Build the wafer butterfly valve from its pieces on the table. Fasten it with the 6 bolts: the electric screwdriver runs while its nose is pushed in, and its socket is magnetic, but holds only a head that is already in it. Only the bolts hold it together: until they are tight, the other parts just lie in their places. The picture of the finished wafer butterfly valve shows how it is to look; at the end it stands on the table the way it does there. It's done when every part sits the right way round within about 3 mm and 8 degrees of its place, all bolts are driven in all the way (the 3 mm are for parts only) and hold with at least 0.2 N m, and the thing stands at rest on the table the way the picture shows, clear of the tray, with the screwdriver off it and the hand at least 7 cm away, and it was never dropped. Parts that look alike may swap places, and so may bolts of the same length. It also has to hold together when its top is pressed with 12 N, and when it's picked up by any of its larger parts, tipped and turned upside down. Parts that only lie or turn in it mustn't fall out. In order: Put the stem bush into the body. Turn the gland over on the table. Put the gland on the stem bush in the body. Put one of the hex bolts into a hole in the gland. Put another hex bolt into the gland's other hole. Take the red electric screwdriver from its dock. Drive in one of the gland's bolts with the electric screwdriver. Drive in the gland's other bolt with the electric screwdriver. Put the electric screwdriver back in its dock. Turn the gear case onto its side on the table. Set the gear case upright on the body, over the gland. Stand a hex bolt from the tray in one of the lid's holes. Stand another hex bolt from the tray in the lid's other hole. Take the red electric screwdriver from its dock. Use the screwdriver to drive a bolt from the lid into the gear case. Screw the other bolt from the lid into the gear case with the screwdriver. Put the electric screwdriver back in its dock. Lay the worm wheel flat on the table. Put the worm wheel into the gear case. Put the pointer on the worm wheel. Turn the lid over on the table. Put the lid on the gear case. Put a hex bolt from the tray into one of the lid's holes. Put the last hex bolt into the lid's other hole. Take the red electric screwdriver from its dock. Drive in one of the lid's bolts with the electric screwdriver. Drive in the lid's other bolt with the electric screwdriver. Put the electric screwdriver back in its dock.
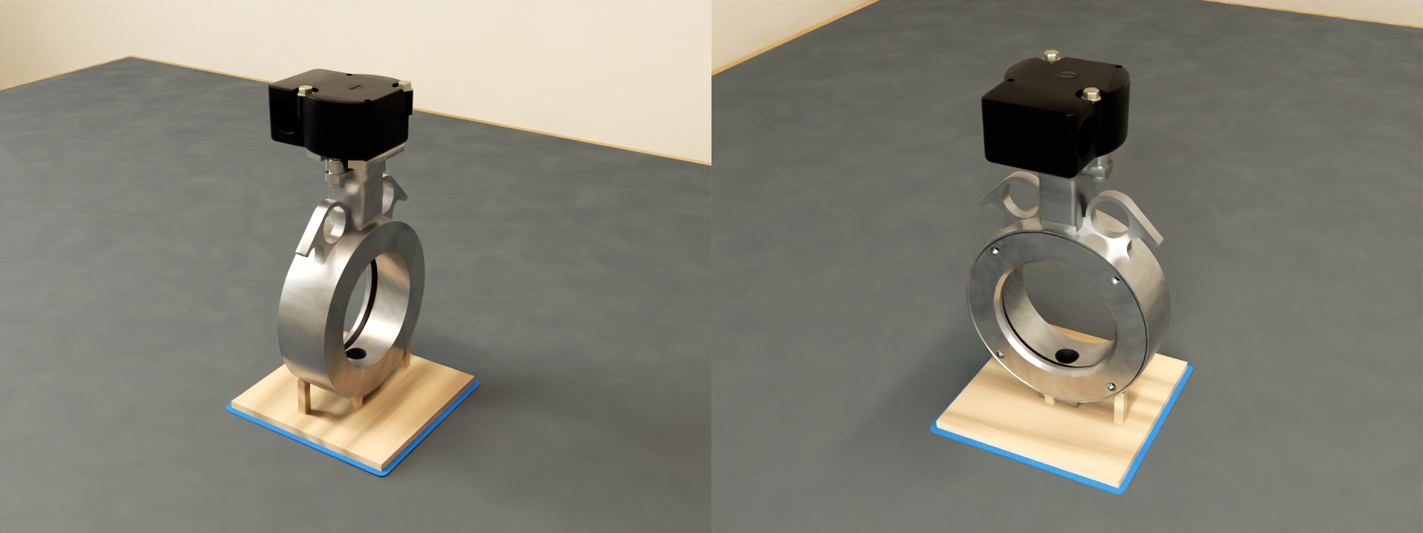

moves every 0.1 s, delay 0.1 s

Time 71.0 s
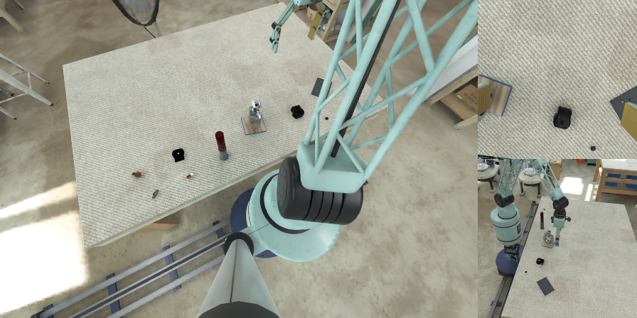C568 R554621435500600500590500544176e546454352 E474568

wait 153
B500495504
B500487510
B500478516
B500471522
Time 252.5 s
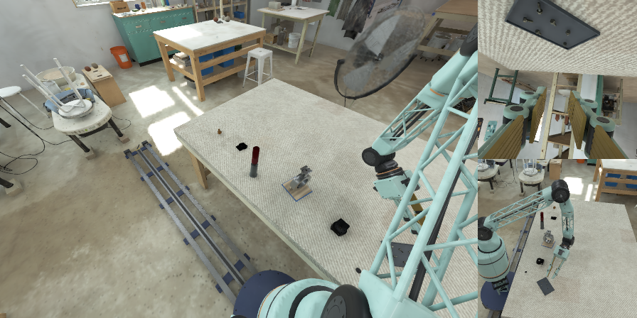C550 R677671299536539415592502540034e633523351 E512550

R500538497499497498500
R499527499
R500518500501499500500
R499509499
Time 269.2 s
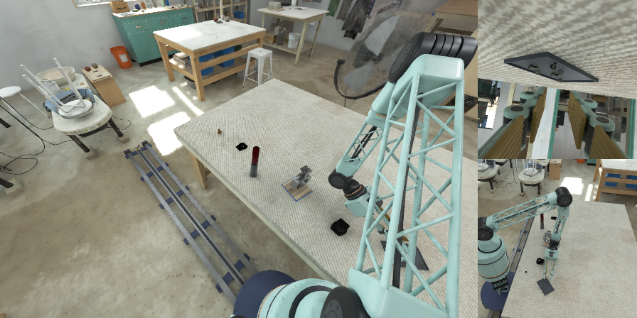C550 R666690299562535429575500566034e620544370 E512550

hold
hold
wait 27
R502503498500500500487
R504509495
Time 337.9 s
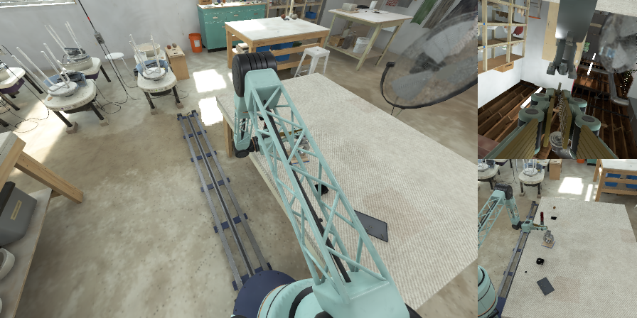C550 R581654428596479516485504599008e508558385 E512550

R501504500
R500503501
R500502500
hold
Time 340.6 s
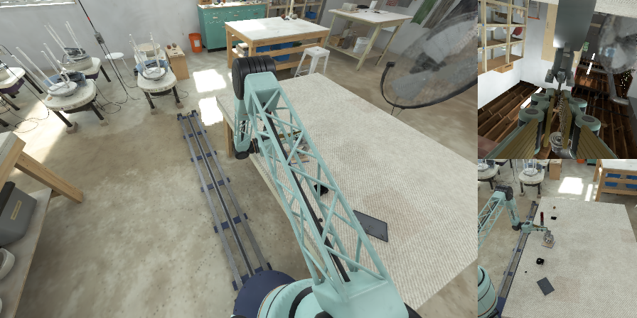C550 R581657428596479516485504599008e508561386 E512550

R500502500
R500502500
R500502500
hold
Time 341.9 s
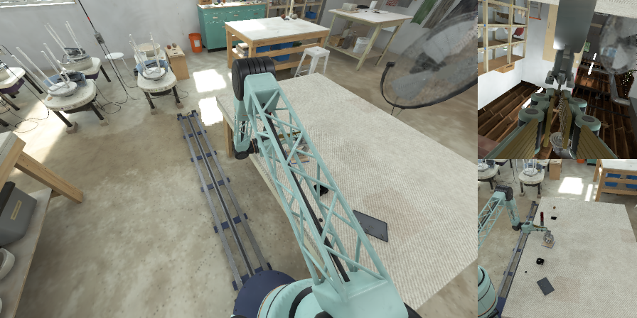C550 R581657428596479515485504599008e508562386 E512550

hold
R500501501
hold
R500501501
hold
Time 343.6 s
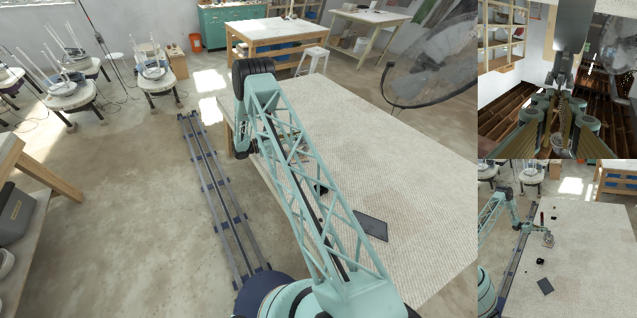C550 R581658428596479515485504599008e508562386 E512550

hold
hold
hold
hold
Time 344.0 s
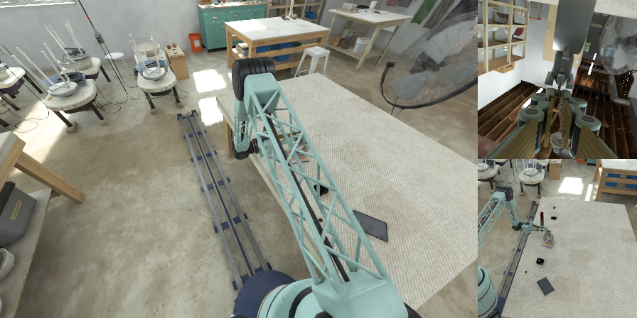C550 R581658428596479515485504599008e508562386 E512550

R500501500
hold
R500502500
R500502500
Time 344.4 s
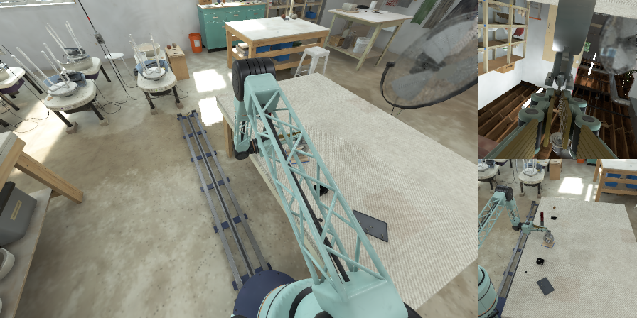C550 R581658428596479515485504599008e508562386 E512550

R500502500
hold
hold
hold
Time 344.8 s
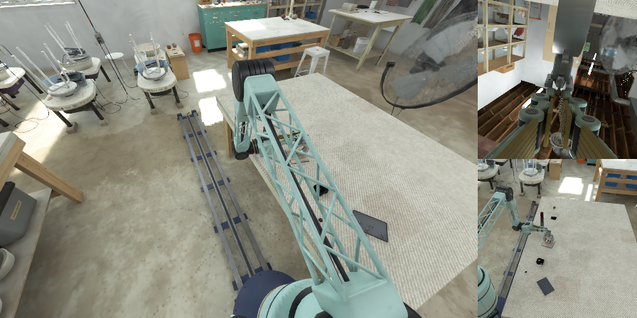C550 R581659428596478515485504599008e508563386 E512550

hold
hold
hold
R500500500500500500509
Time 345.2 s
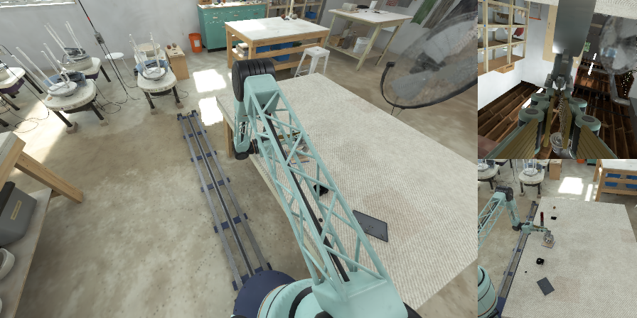C550 R581659428596479515485504599008e508563386 E512550

hold
hold
hold
hold
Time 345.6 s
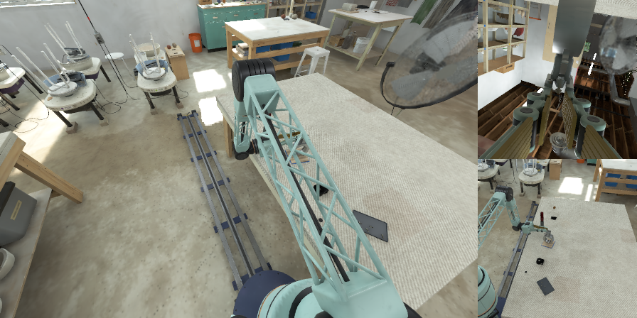C550 R581659428596479515485504599017e508563386 E512550

hold
R499499500
R494495499
R488491498
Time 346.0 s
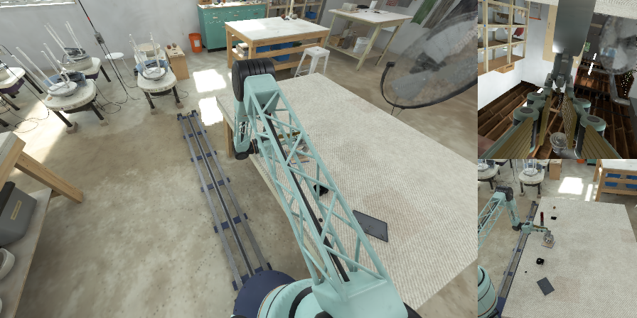C550 R580658428596478515485504599017e508563386 E512550

R488491498
R491493499
R495496500
hold
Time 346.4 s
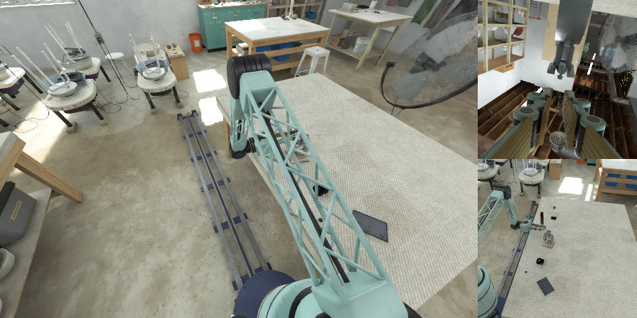C550 R576655427596479516485504599017e504559384 E512550

hold
hold
hold
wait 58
R498498501
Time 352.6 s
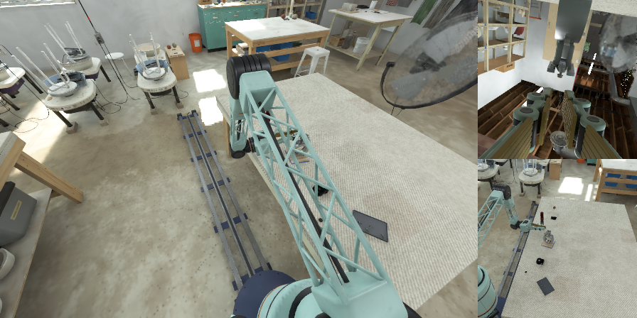C550 R576655427596479515485504599017e504559384 E512550

R495494503501500501500
R489491505503501505508
R483492509508503511500
R480494511512506516517
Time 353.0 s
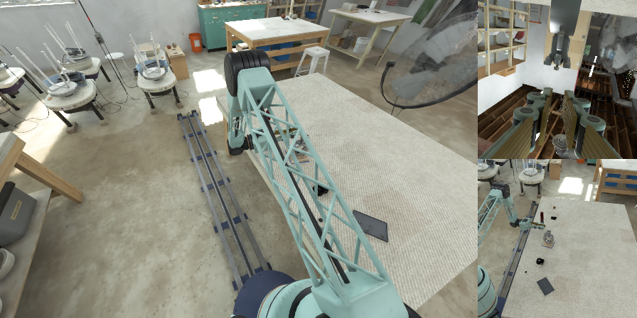C550 R572652429598483513486499599017e502556383 E512550

R481495511515507519500
R484496510516507521511
R486497509517507521500
R487497509517508520508
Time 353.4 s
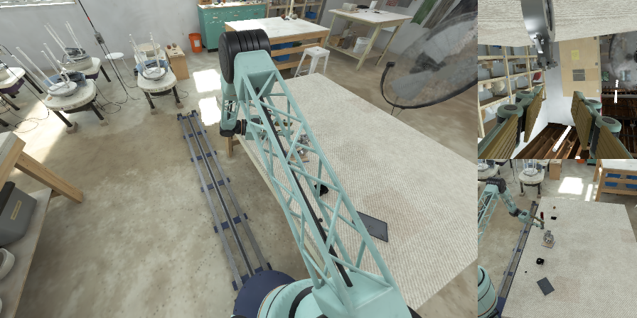C550 R564650434600508502500474597044e500543377 E512550

R488497509517508520500
R489498509518509520508
R489498507518510519500
R490498507518510518508
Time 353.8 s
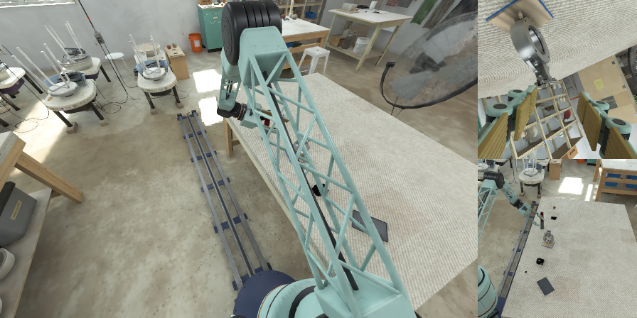C550 R559649437593535494523452585061e503529373 E512550

R490498507518510518500
R490498507518511518507
R490498507517511518500
R490498507517511518509
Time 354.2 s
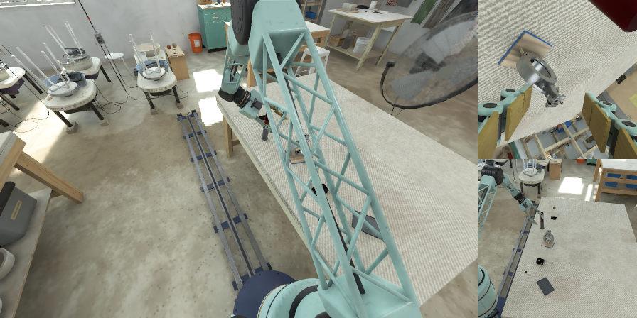C550 R554648440581559493549440564078e509517367 E512550

R490498506518512518500
R490499506518513518507
R491499505517513518500
R491499505517513518508
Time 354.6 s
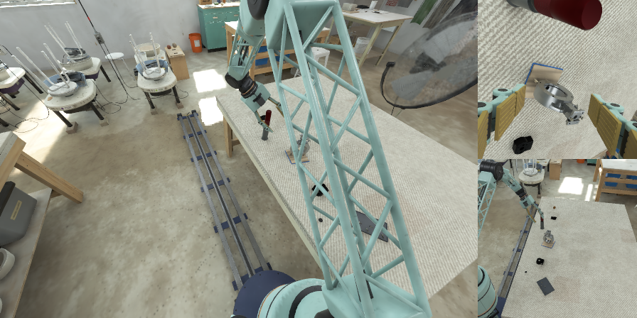C550 R550648443563577498573441536095e517505361 E512550

R491499505517513518500
R491499505517513518507
R490500505516513518500
R491501504516514518508
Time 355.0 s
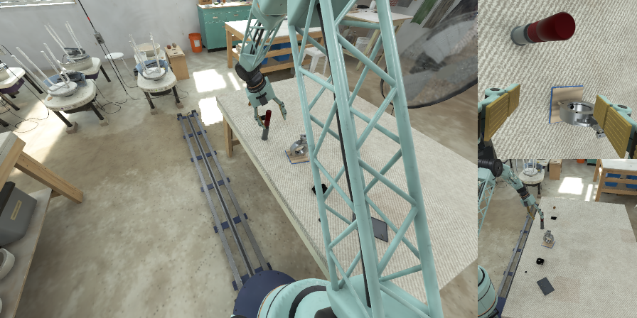C550 R545647446544589509589455506110e525493354 E512550

R492501504516514518500
R492501503516513518507
R490502504516513518500
R489505506514512516504
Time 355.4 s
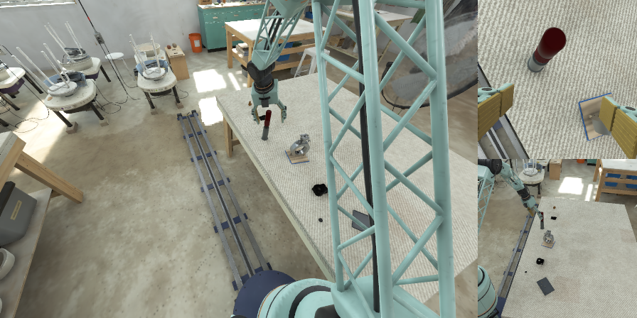C550 R541648448525594525595481477126e532485348 E512550

R487506508510509513500
R489507509506505509500
R495508508503502504500
R499507506
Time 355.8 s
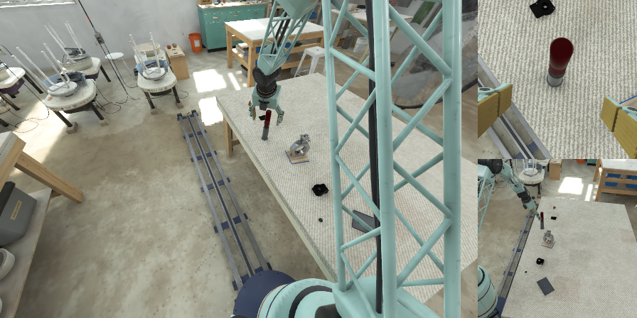C550 R536650452514593535593500464130e535483346 E512550

R500504503
hold
hold
hold
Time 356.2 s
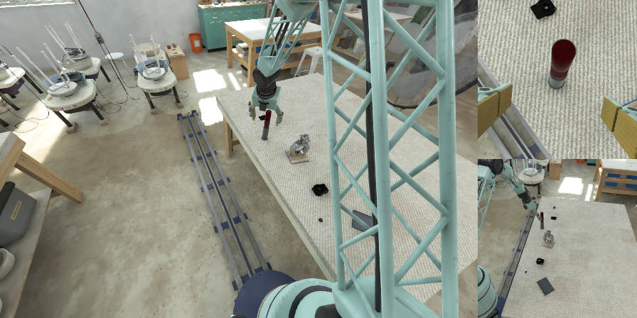C550 R536651454514593535593500464130e535484347 E512550

hold
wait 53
R501503502500500500492
R503509506
R505517512500500500460
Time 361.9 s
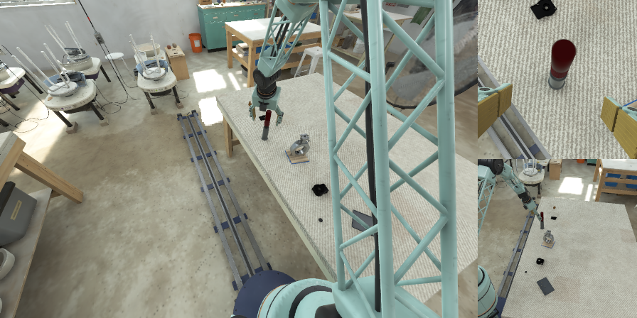C550 R536652454514593535593500464126e535484348 E512550

R506524519
R507527523500500500460
R509526525501500500469
R509521523502500500470
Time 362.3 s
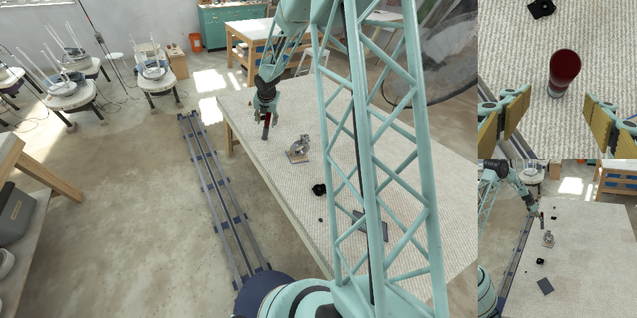C550 R539663462514593534593500464072e536493356 E512550

R508516519
R506511514501500500497
R504507509
R503504505
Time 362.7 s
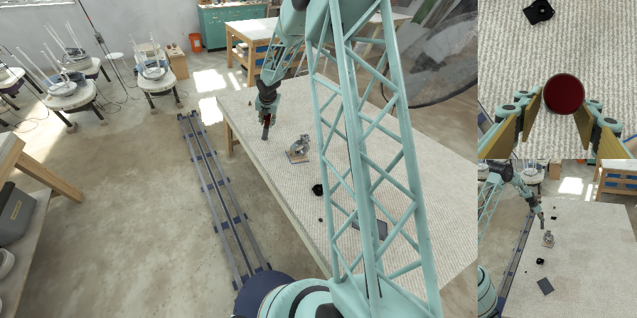C550 R542669470514593534593500463048e538502363 E512550

R501502502
hold
hold
hold
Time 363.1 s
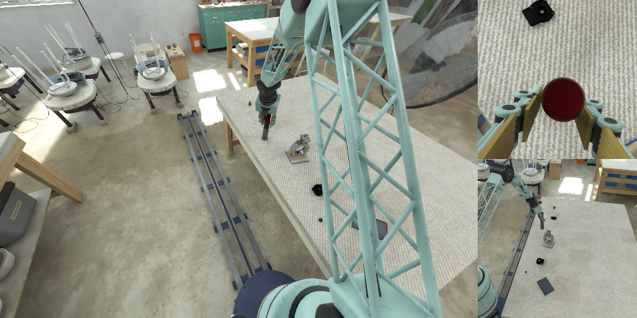C550 R542670471514593535593500464047e538503364 E512550

hold
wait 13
R501500500
hold
R500500500500500500472
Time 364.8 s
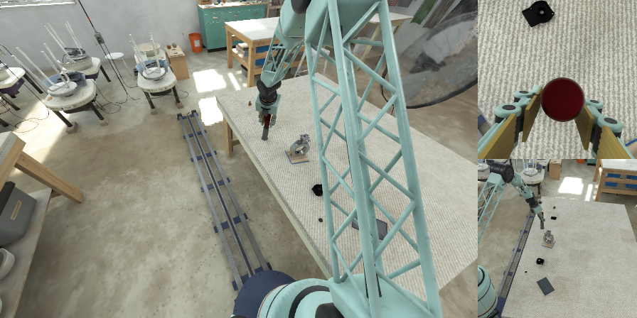C550 R543670471514593535593500464047e538503364 E512550

hold
hold
hold
hold
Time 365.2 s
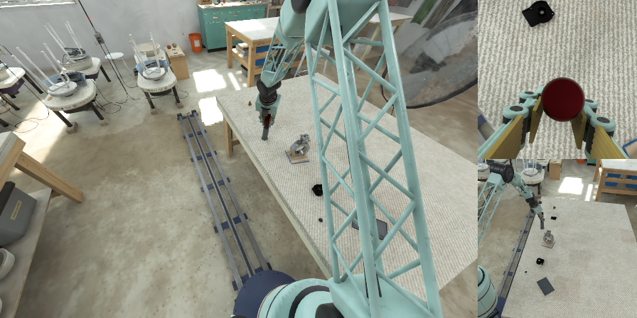C550 R543670471514593535593500464034e538503364 E512550

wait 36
R500499500
R500495500
R500490500
R500483500
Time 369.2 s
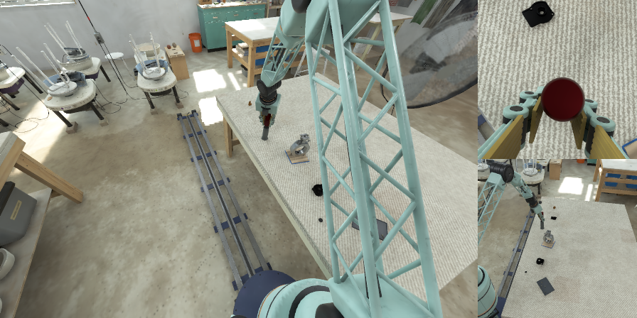C550 R543670471514593535593500464034e539503364 E512550

R500479500
R500470500
R500461500
R500459499
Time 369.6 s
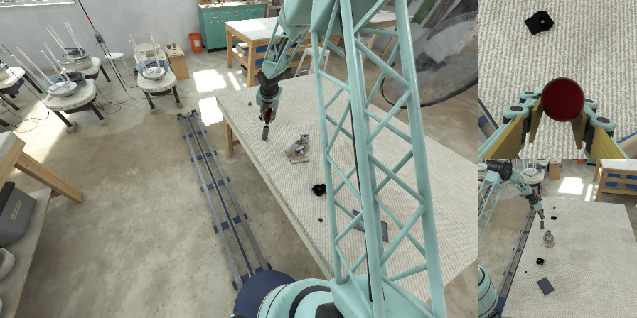C550 R543661471514592536593500464034e539497359 E512550

R500463499
R501471499
R503478497
R511483491500502501500
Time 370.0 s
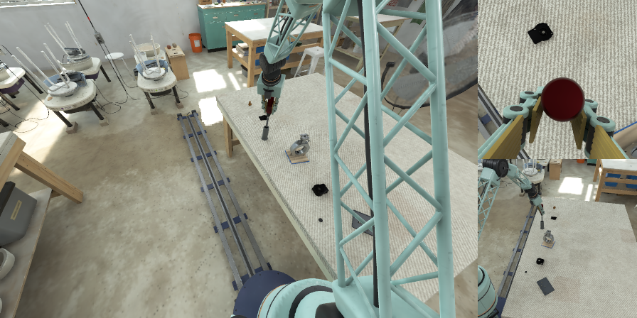C550 R543644470514593535593500464034e540489353 E512550

R521482484499506501500
R527482480499511501500
R528483482498516501500
R527485481497518500500
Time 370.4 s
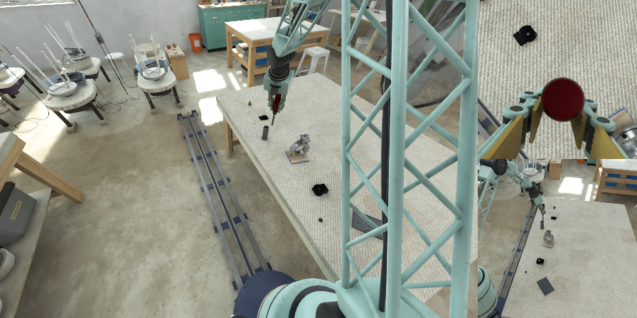C550 R552637463516593533588502453034e544482346 E512550

R527486481497518500500
R528487480498519500500
R529488479498519500500
R527487479498518499500
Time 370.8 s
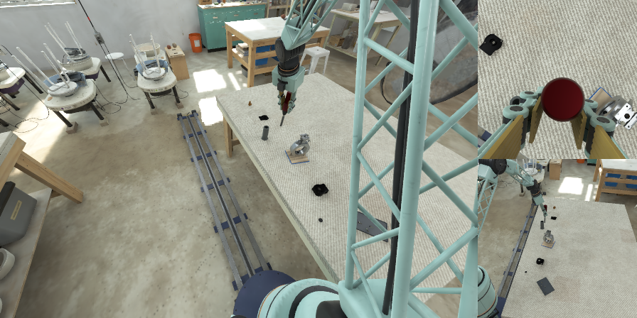C550 R564631455522594526572502430034e547478342 E512550

R526486479499518499500
R525487479499519498500
R525488479499519498500
R526487479499518498500
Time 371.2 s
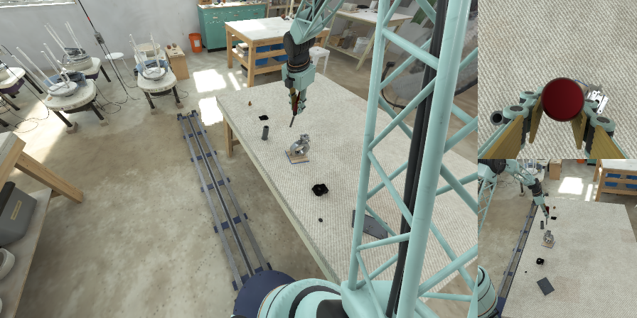C550 R575626446529594518550501414034e551474338 E512550

R528487479499518498500
R527488479499518498500
R525488480499517497500
R523490481500513497500
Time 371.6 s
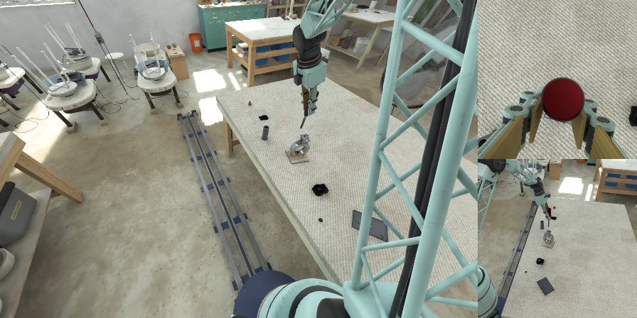C550 R587621437534594510526501403034e554471334 E512550

R520492483500508498500
R514497488
R507502493
R503504497499501499500
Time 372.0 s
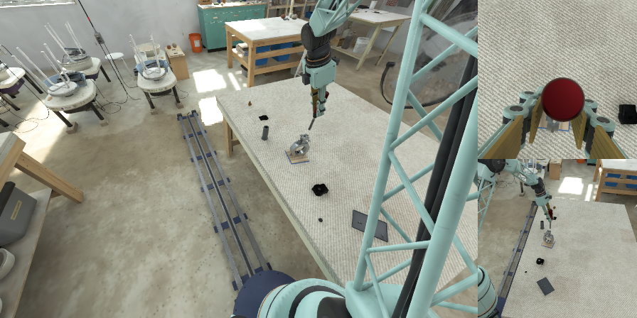C550 R595618430536593507516501401034e557469331 E512550

hold
hold
hold
R500499500
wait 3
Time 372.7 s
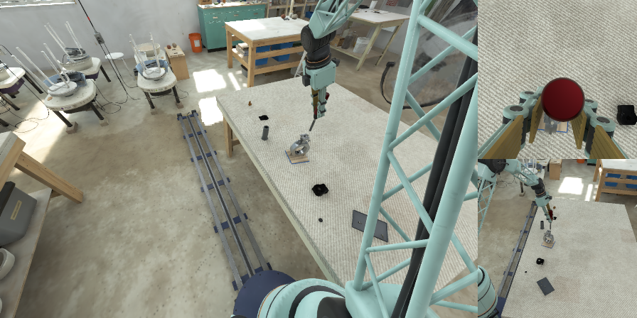C550 R595619430537593506515500401034e558469331 E512550

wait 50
R500501500
R500506500
R500510500
R500510501
R500507501
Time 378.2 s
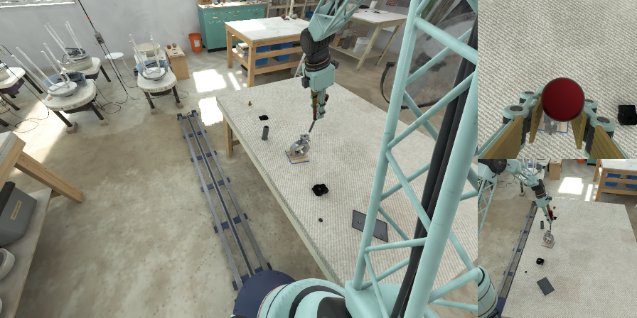C550 R595622430537593506515500401034e558470333 E512550

R500504500
R501503500
R500502500
R500502500
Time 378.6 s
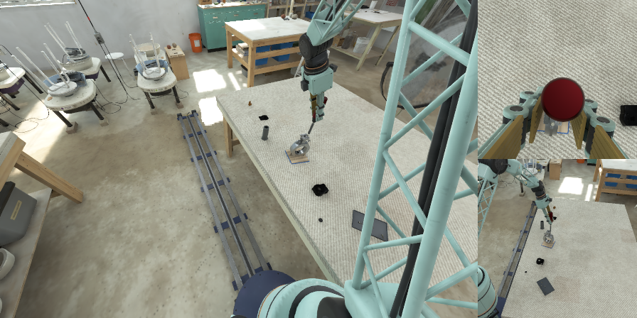C550 R595625430537593506515500401034e558472334 E512550

R500501499
R500501500
R500501500
hold
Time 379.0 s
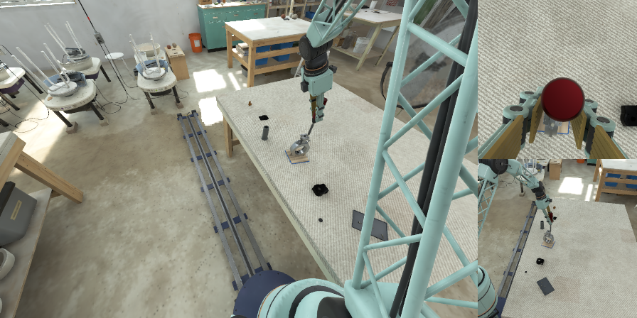C550 R595626430537593506515500401034e558472335 E512550

R500500500
hold
hold
R500499500
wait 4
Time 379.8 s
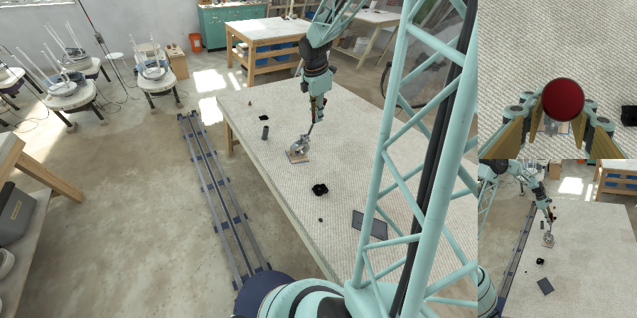C550 R596627430537593506515500401034e558472335 E512550

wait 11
R500500500
hold
R499501499
hold
R499500500
